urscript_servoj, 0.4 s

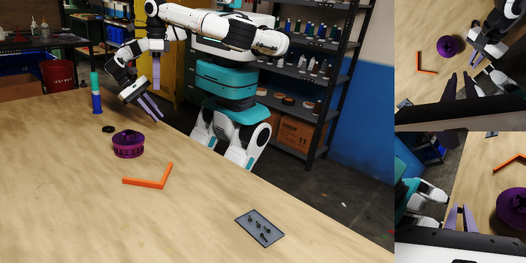R joints 62 34 -72 88 -70 79 -41, 395 -27 847, -39 58 -72, 91 9 -41, 16. L joints 101 15 -85 91 -79 98 43, 435 20 1002, 0 0 -100, -56 -83 0, 21. Torso joints 332. Base. Camera 1010 854 1337, -61 -64 -46, -74 67 6
servoj([1.0859, 0.5870, -1.2602, 1.5367, -1.2237, 1.3726, -0.7128]) # right
rq_move(223) # right
servoj([1.7687, 0.2676, -1.4883, 1.5894, -1.3813, 1.7028, 0.7458]) # left
rq_move(214) # left
set_torso([0.332])
set_base([0.000, 0.000, 0.0000])

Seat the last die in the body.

servoj([0.9704, 0.6695, -1.1676, 1.5234, -1.0445, 1.2710, -0.6097]) # right
rq_move(237) # right
servoj([1.7763, 0.1826, -1.5334, 1.5542, -1.3719, 1.6449, 1.0269]) # left
set_torso([0.331])
set_base([0.000, 0.000, 0.0002])
